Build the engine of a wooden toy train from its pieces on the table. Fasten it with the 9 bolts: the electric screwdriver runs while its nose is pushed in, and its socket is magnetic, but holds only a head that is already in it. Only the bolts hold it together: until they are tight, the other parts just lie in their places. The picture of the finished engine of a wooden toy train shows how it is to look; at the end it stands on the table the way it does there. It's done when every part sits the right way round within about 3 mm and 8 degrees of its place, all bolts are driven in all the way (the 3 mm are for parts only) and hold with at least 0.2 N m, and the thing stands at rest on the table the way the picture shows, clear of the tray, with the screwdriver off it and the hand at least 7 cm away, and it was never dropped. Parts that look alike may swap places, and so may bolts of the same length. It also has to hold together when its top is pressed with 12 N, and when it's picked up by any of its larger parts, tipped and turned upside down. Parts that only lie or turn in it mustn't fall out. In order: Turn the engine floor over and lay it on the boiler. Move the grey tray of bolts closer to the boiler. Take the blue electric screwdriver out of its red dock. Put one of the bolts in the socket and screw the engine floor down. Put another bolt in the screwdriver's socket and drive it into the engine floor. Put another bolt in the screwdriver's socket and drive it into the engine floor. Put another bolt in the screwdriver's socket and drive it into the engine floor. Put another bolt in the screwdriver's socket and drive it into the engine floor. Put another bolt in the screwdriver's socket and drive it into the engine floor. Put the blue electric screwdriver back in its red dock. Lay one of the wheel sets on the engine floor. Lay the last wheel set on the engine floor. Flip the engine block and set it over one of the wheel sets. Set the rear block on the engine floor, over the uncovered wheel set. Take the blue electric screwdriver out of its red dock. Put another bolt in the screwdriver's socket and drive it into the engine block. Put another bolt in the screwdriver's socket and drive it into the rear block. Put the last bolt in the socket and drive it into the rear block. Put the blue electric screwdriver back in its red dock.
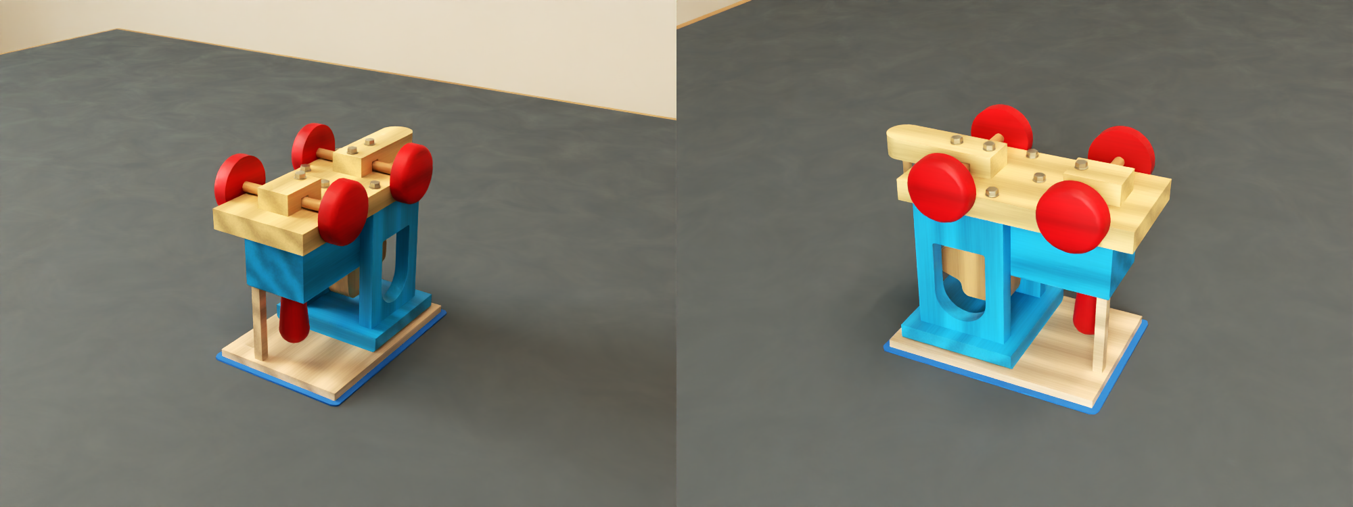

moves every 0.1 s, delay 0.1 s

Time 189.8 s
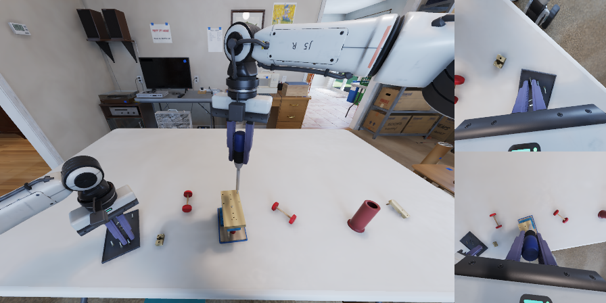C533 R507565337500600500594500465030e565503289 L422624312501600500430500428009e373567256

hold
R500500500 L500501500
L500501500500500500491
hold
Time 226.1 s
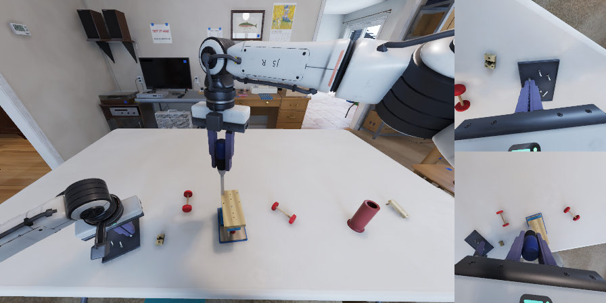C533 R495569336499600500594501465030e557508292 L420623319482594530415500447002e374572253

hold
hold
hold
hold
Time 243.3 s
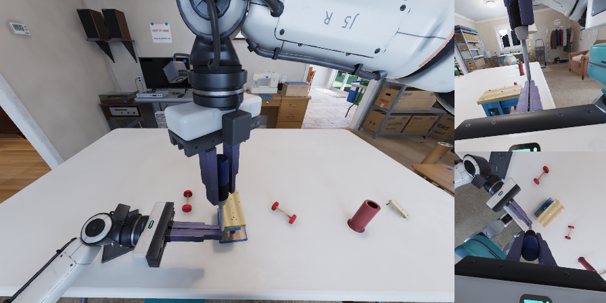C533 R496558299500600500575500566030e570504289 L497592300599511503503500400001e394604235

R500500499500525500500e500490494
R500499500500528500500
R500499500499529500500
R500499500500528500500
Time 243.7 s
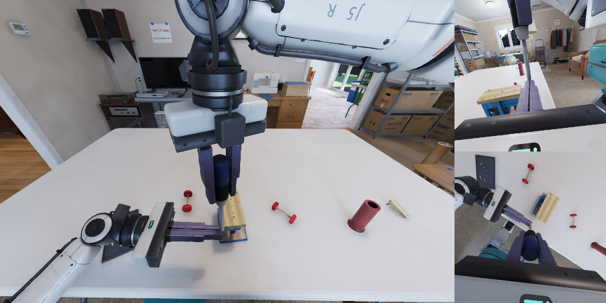C533 R496558299500600500594500533030e570500286 L497591300599511503503500400001e394604235

R500500500500528500500
R499499500500528500500
R499499500500528500500
R499499499500525500500
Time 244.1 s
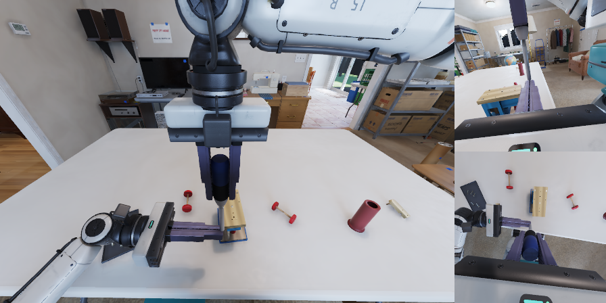C533 R496558299500600499600500491030e569497284 L497591300599511503503500400001e394604235

R500500499500521500500
R500500499500513500500
R500499499500505500500
hold
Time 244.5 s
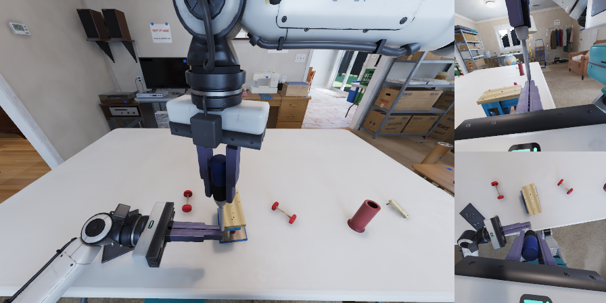C533 R496558299500600500594500465030e569495283 L497591300599511503503500400001e394604235

hold
L500500500
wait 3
R500500500499500500500
hold
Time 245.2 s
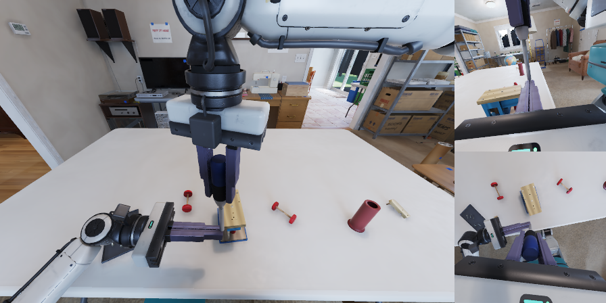C533 R496558299500600500594500465030e569495283 L497591300599511503503500400000e394604235

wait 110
L500500500500500500514
L500500500500500500509
hold
hold
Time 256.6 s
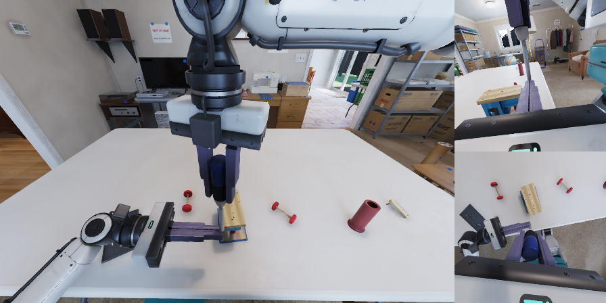C533 R496558299500600500594500465030e569495283 L497591300599511503503500400000e394604235

hold
hold
hold
L498500500
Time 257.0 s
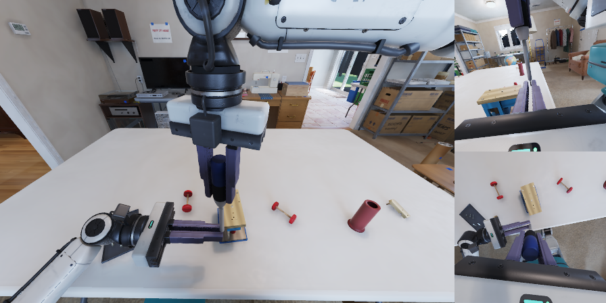C533 R496558299500600499594500465030e569496283 L497591300599511503503500400009e394604235

R500498500 L496499500
R500497500 L490499499
R500497500 L483499499501500502500
R500497501 L476501500503499506500
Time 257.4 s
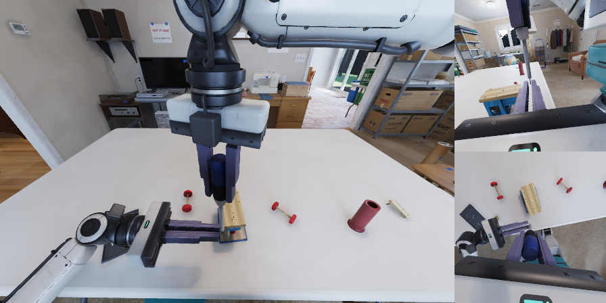C533 R496557299500600499594500465030e569495283 L493591300599512503503501400009e392603233

R501497503 L472505502506498510500
R504497509 L468509504510497517500
R508498517 L465512507514496524500
R511500525 L463514508515497528500
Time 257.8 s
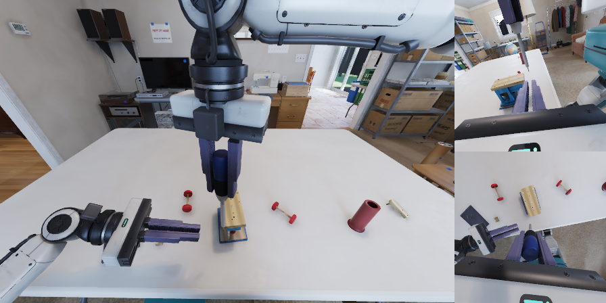C533 R498556303500600499594500465030e570496284 L479595301593536511506517402009e380592231

R513501530 L462515508515499530500
R515502533 L461516508514500531500
R516503534 L460517508513501531500
R515503531 L459516507511502531500
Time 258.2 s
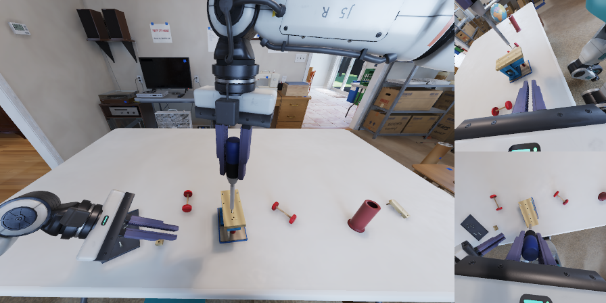C533 R504557317499600499594500465030e572500286 L462602305568570524493538408009e370576233

R512503528 L457513507510504532500
R509505521 L456512506508505533500
R506508514 L457513505506505533500
R503508507 L457512505505505533500
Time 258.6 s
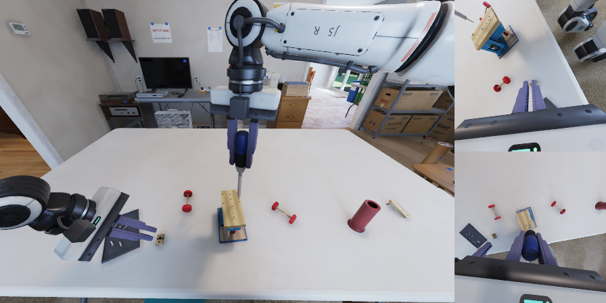C533 R508560327500600499594500465030e572503288 L442608308529590531467540414009e368569240

R501507503 L457510505503506533500
L456509505501506534500
R499500499 L457509505499506533500
R499499499 L458509505498505530500e506496518
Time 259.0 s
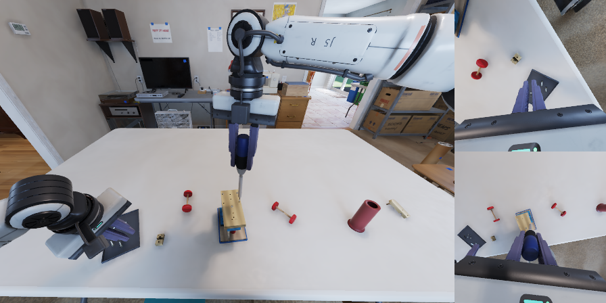C533 R508562328500600499594500465030e572504288 L423612310485593533444520420009e372571250

L460508504497504525500
L467506504498503517500
L477506503498502510500
L486504502
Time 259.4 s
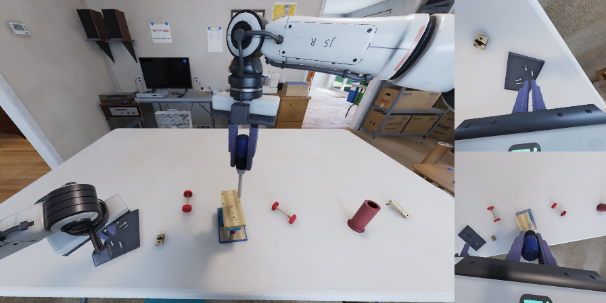C533 R508562328500600499594500465030e572504288 L408615312462587531437501422009e372569251

L494501501
L499500500
hold
L500500500
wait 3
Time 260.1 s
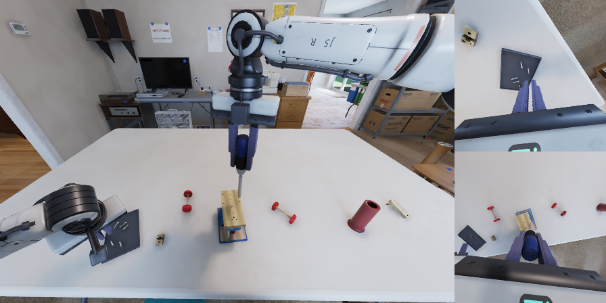C533 R508562328500600499594500465030e572504288 L407615313461587531437500422009e371568250

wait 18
L500501500
R500500500 L501503499
R500501500 L503505498
R500502501 L505508497500501500500
R501503501 L506510496
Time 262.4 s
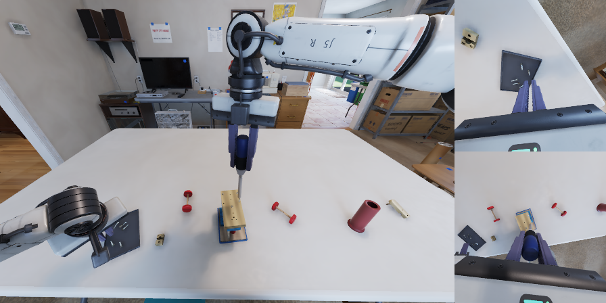C533 R508563328499600499594500465030e572505289 L408618312462587531437500423009e372569250

R500503500 L505510497
R500503500 L503509498
R500503500 L501508499
R500503500 L500507500
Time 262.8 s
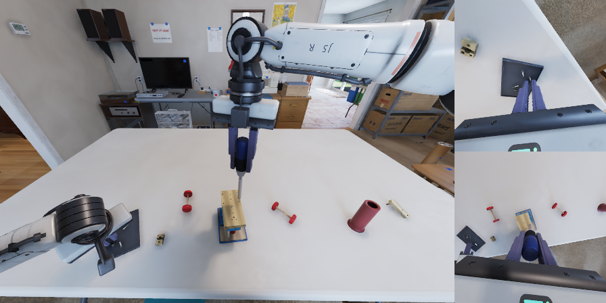C533 R508565328500600499594500465030e573505289 L409622311461587531437500423009e373571250

R500502500 L500504500
R500501500 L500502500
hold
hold
L500502500500500500491
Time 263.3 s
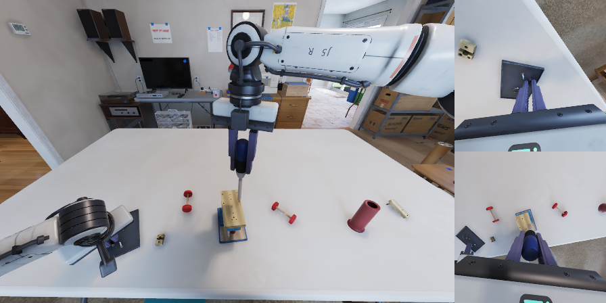C533 R508565328500600499594500465030e573506289 L409623311461587532437500423009e373571250

hold
hold
hold
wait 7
R500502500
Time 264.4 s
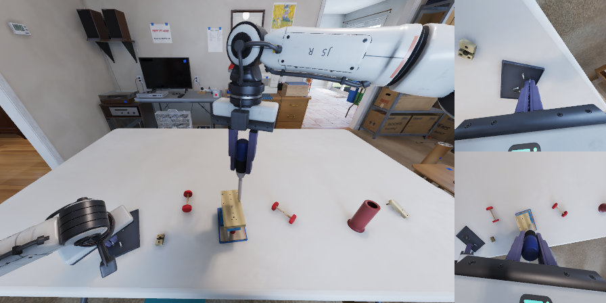C533 R508565328499600499594500465030e573506289 L409623311461587532437500423002e373571250

R500506500
R500508500
R500507500
R500508500
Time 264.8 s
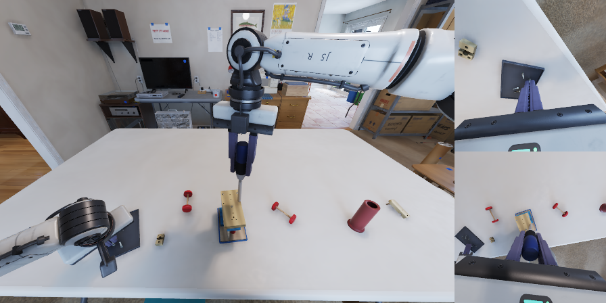C533 R508568328499600500594500465030e573507290 L409623311461587532437500423002e373571250

hold
R500506501
R500506500
R500507500
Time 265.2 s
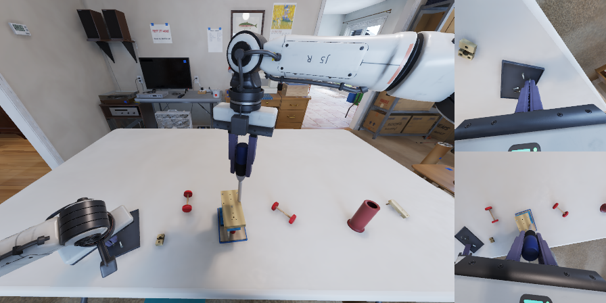C533 R508568328499600500594500465030e573507290 L409623311461587532437500423002e373571250

hold
hold
hold
hold
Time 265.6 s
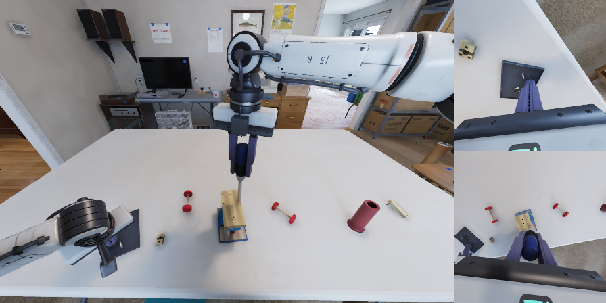C533 R508568328499600500594500465030e573507290 L409623311461587532437500423002e373571250

Re501506503
R500507501
hold
R500507500 L499501499
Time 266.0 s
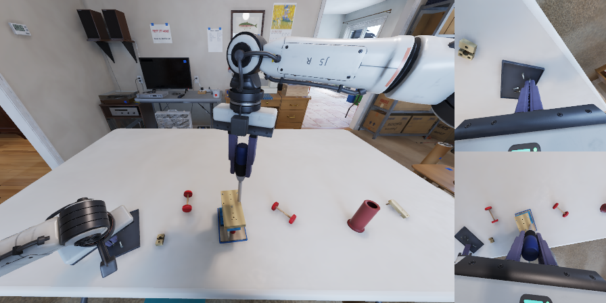C533 R508568328499600499594500465030e573508290 L409623311461587532437500423002e373571250

R500508500 L499499500
L500497501
L501494503
L502494504
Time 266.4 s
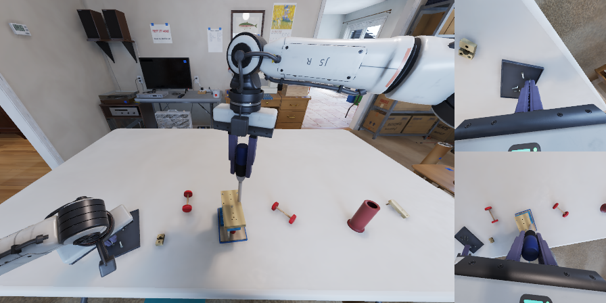C533 R508569328500600500594500465030e573508290 L409621311461587532437500423002e373571250

L503498505
L503502504
L501505503
L500507501
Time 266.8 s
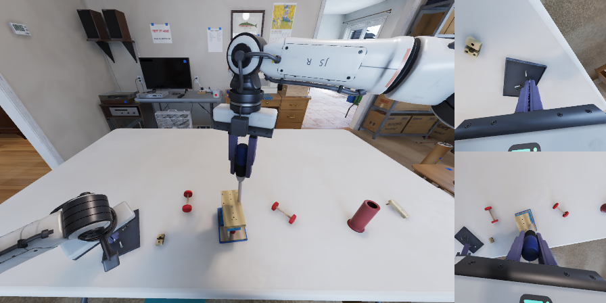C533 R508569328499600500594500465030e573508290 L410622313461587532437500423002e374572252

hold
L500502501501500500500
hold
hold
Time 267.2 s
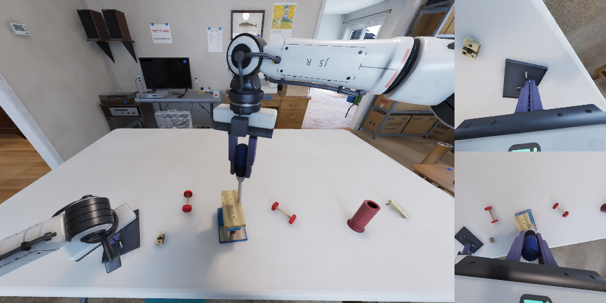C533 R508569328499600500594500465030e574508290 L410623313461586532437501423002e374573251

hold
R500507500
hold
R500508500
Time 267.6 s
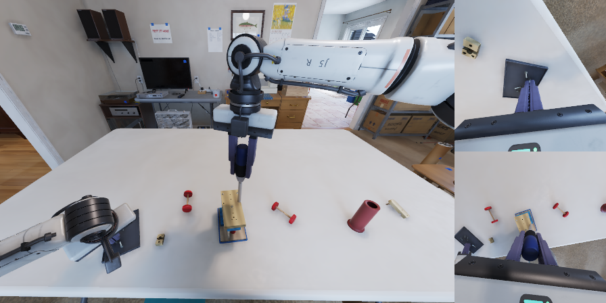C533 R508569328500600500594500465030e574508290 L410623313461586532437501423002e374573251

hold
hold
L500501501499500500514
L500501501499500500509
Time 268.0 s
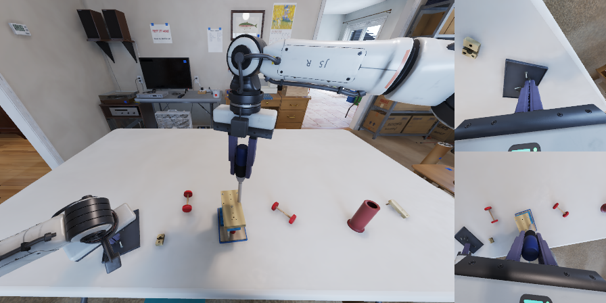C533 R508569328500600500594500465030e574508291 L410623313461587532437500423002e374573252

hold
hold
hold
R500508500
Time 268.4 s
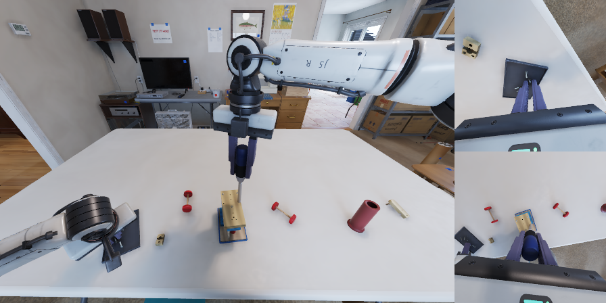C533 R508569328500600500594500465030e574508291 L410623313461587532437500422011e374573252

hold
L500500500
L500498500
L500495500499500498500
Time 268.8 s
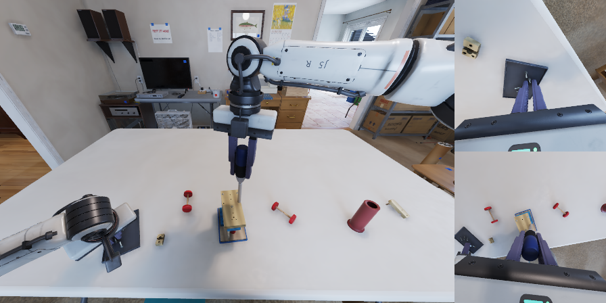C533 R508569328500600500594500465030e574508291 L410622313461587532437500423011e374573252

L500493501497500496500
L499493501492500491500
L498494501487500485503
L497495502485500481500
